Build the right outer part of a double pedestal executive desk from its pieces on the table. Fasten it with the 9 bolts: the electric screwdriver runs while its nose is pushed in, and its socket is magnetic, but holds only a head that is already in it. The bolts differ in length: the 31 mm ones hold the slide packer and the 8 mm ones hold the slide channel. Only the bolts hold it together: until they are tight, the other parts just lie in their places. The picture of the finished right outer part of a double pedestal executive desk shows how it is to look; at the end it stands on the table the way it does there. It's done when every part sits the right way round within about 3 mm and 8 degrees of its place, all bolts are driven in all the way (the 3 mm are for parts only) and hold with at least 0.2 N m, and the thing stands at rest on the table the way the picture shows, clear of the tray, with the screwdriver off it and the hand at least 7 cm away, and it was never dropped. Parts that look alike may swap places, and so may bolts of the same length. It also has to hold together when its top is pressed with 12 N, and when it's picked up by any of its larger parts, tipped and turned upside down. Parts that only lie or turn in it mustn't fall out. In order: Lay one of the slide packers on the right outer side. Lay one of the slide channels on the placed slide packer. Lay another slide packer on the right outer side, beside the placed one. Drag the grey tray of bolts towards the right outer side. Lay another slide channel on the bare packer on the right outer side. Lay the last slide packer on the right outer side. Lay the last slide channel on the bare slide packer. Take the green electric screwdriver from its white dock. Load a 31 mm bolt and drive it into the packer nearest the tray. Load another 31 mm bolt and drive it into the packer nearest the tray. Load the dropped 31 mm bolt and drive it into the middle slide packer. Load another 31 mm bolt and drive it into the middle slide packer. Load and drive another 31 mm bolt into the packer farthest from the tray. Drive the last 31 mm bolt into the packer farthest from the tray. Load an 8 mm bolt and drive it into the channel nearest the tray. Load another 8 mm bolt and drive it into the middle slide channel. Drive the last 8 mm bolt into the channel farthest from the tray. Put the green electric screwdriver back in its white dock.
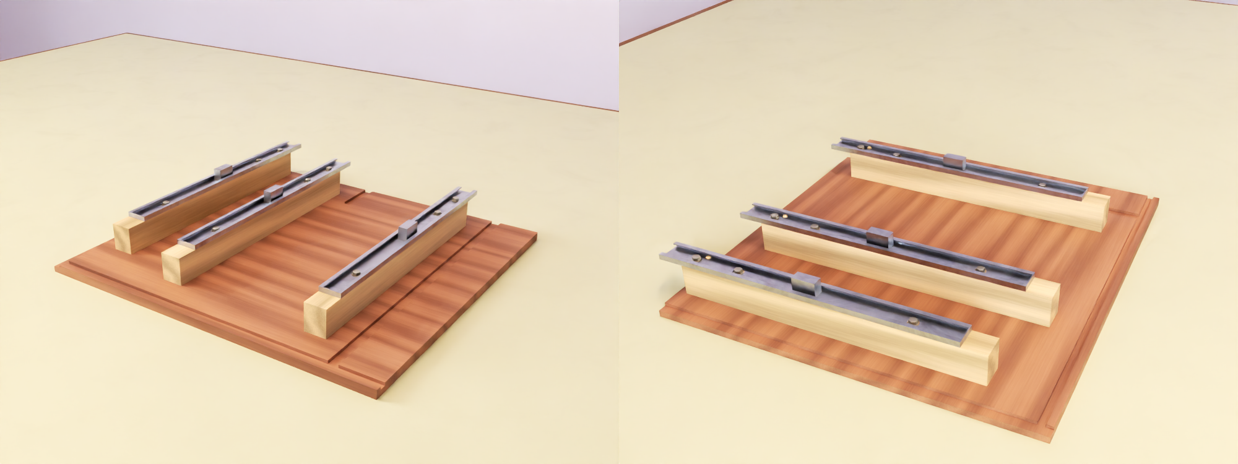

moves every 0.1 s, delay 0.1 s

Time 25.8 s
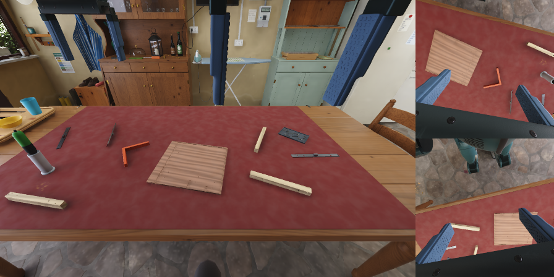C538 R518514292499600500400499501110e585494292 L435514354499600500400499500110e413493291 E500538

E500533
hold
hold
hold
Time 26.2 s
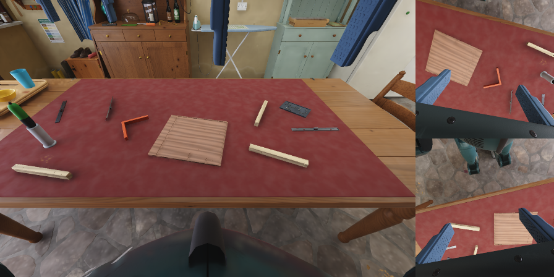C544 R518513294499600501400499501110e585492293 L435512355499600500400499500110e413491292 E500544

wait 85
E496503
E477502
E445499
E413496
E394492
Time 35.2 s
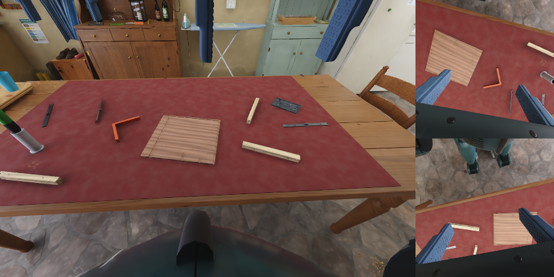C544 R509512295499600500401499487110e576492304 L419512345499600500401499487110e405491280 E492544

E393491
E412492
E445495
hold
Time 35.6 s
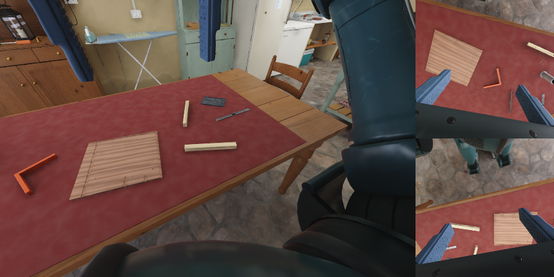C542 R481513293499600500415499447110e538493329 L379512300499600500416499446110e394492235 E467542

hold
hold
hold
hold
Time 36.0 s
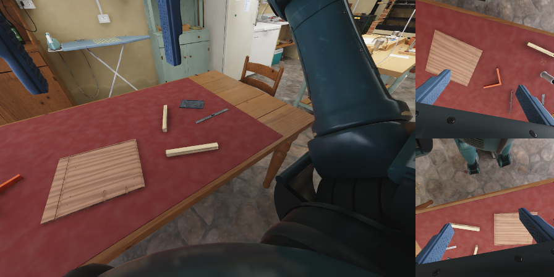C542 R478513292499600500419499442110e532493331 L375512293499600500419499441110e394492229 E464542

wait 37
E508500
E529500
E560500
E592500
E619500
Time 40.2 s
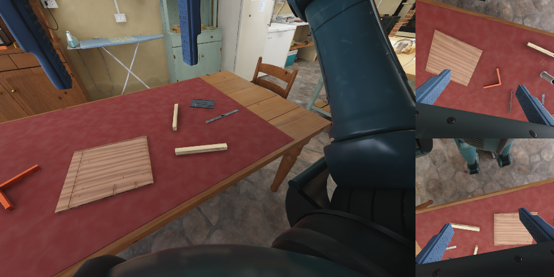C542 R488513295499600500411499455110e547493325 L386512312499600500411499455110e395492245 E473542

E638500
E647500
E645500
E632500
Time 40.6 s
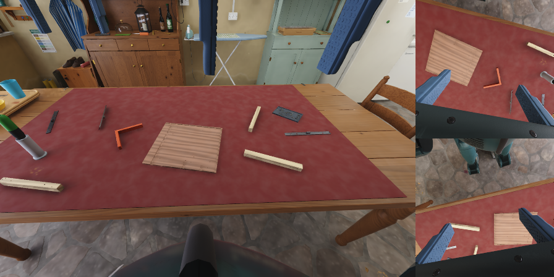C541 R525513291500600500401499513110e591493282 L450513361499600500401499512110e420492301 E507542

E616505
E581502
hold
hold
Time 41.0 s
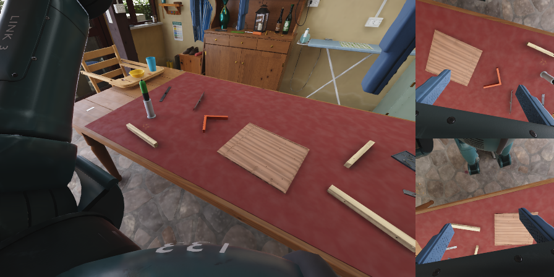C542 R549513272500600500417500556110e605493235 L515512369499600501417499556110e461492330 E534542

hold
hold
hold
hold
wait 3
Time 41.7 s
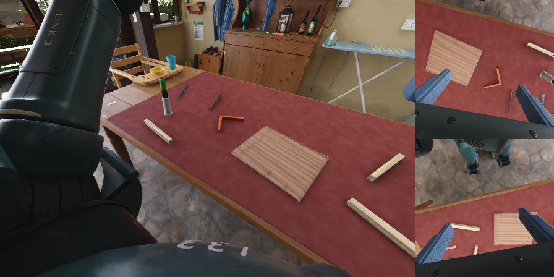C542 R551513271500600501419499559110e605493231 L520512369499600501419499559110e465492331 E536542

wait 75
E496501
E477502
E446505
E414507
E394509
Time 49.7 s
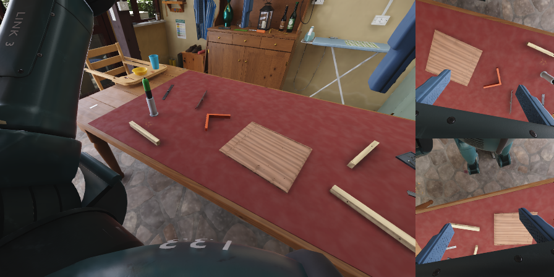C543 R542513280500600501410499543110e603493251 L494512370499600501409499543110e447492323 E525543

E393509
E412507
E445504
hold
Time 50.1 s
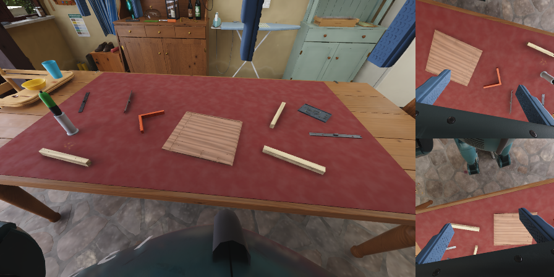C545 R520512293499600500400499504110e587492290 L440512357499600500400499504110e415491295 E502545

hold
hold
hold
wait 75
R501502502
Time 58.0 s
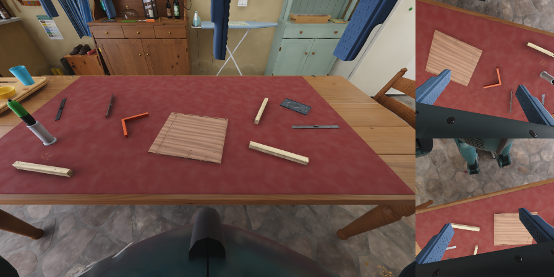C545 R518512294499600500400499501110e585492293 L435511355499600500400499500110e413491292 E500545

R502504504e504499497
R504508510501502500500e508497493
R507513517502503499500e512496490
R510520523502503499500e515496488
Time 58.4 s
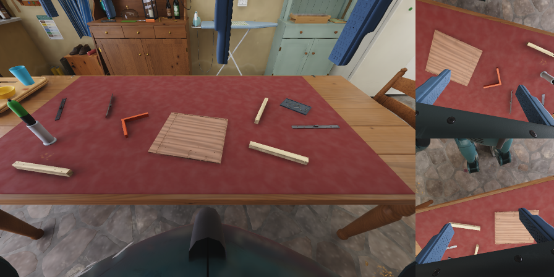C545 R520516298500600502400500503110e588491291 L435511355499600500400499500110e413491292 E500545

R512525528502503499500e516496486
R514527531503504499500e514501492
R515528532503504499500
R515529533503504499500
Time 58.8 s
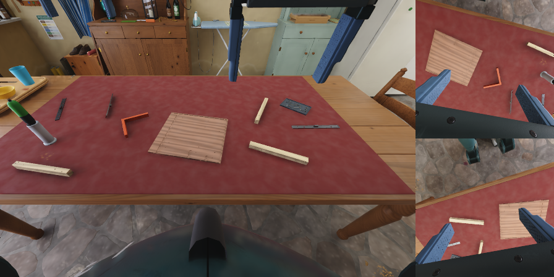C545 R526528312502600505400502509110e594493288 L435511355499600500400499500110e413491292 E500545

R515529534503505499500e509515505
R515528533503505499500
R514528532503504499500
R514529532504504499500
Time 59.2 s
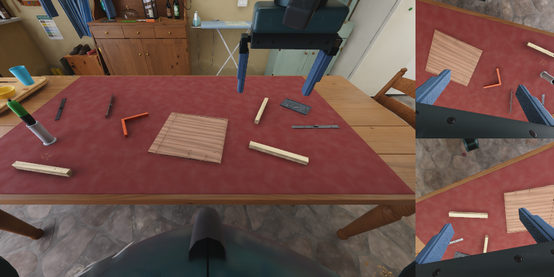C545 R532540326504600509401503515110e598499291 L435511355499600500400499500110e413491292 E500545

R514529532504504499500
R514528532503504499500
R514528533503505499500e501511506
R514528533503504499500
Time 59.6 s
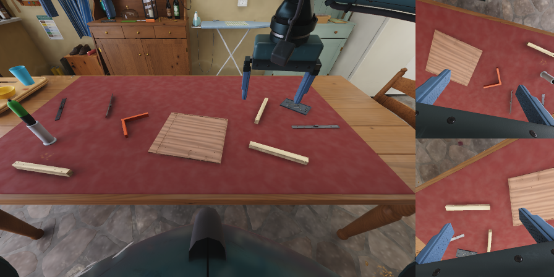C545 R539553341507599513403503522110e599506294 L435511355499600500400499500110e413491292 E500545

R514528532504504500500
R515529532504504500500
R515529533503504499500
R514528533503504499500
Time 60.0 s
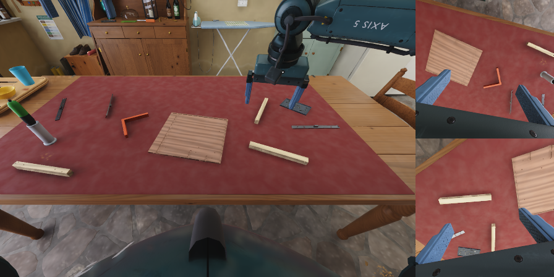C545 R546566355508598517404503528110e598513298 L435512355499600500400499500110e413491292 E500545

R514528533504504499500
R515528533504505500500
R515528533504505500500
R513529533504504500500
